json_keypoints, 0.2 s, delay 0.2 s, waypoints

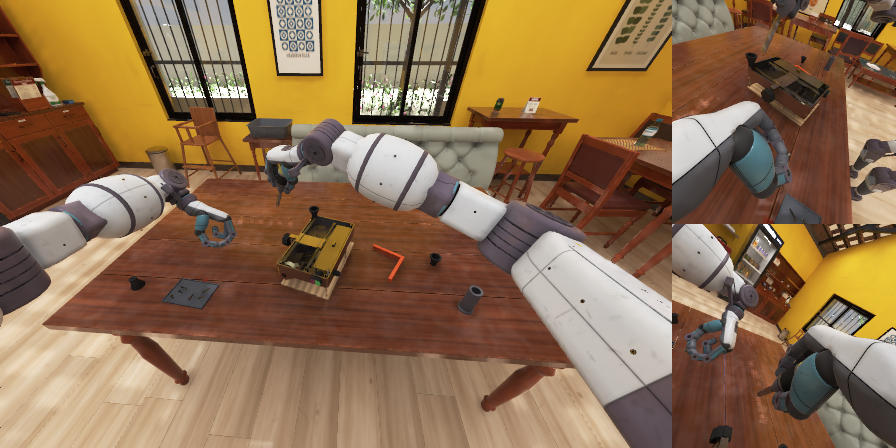R 859 175 321, 30 22 -93, 54 76 36, 22, tips 21 31 152, 34 74 154, 9 73 154. L 756 390 138, -65 -17 -74, -48 84 24, 0, tips 25 -49 133, 28 -65 135, 9 -55 79. Base. Head 0 38. Camera 217 0 660, 79 0 -62, 0 -100 0
{"right": {"points": [823.5, 148.5, 432.4, 847.6, 159.1, 313.4, 870.7, 191.4, 328.6], "thumb": [21.4, 30.9, 152.4], "index": [33.7, 74.2, 153.7], "middle": [9.2, 73.4, 153.7]}, "left": {"points": [834.6, 409.7, 226.7, 751.3, 398.1, 140.5, 760.9, 381.2, 135.8], "thumb": [24.7, -49.0, 133.1], "index": [28.1, -65.2, 135.4], "middle": [8.9, -55.4, 79.0]}, "base": [0.0, 0.0, 0.000], "head": [0.000, 0.664]}

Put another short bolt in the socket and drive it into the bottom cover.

{"right": {"points": [784.8, 146.6, 425.2, 814.5, 183.8, 314.1, 823.8, 206.7, 327.9], "thumb": [23.4, 51.0, 146.4], "index": [30.9, 60.8, 148.7], "middle": [8.6, 68.2, 151.5]}, "left": {"points": [836.1, 420.4, 235.0, 754.2, 381.4, 155.8, 768.0, 367.9, 150.6], "thumb": [25.7, -53.7, 130.8], "index": [28.7, -62.0, 133.4], "middle": [8.9, -55.4, 78.9]}, "base": [0.0, 0.2, 0.001], "head": [-0.002, 0.666]}
